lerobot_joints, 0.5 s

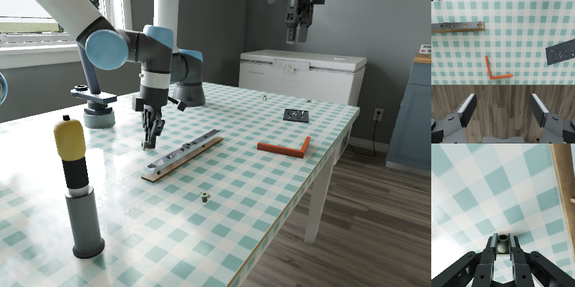R joints 44 13 126 132 93 -20, 280 -40 29, -7 -12 -99, 89 -45 -1, 19. L joints 7 6 89 96 90 6, 578 226 306, 0 0 -100, 0 100 0, 85. Camera 843 -585 342, -49 78 -39, 84 54 3
{"right_j1.pos": 43.6, "right_j2.pos": 13.3, "right_j3.pos": 125.9, "right_j4.pos": 131.6, "right_j5.pos": 92.5, "right_j6.pos": -19.6, "right_grip.pos": 22, "left_j1.pos": 6.5, "left_j2.pos": 6.3, "left_j3.pos": 89.4, "left_j4.pos": 95.7, "left_j5.pos": 90.0, "left_j6.pos": 6.5, "left_grip.pos": 100}

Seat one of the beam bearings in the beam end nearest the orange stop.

{"right_j1.pos": 43.3, "right_j2.pos": 9.5, "right_j3.pos": 124.3, "right_j4.pos": 126.3, "right_j5.pos": 92.5, "right_j6.pos": -19.4, "right_grip.pos": 11, "left_j1.pos": 8.4, "left_j2.pos": 3.0, "left_j3.pos": 96.2, "left_j4.pos": 102.1, "left_j5.pos": 82.9, "left_j6.pos": 14.3, "left_grip.pos": 65}
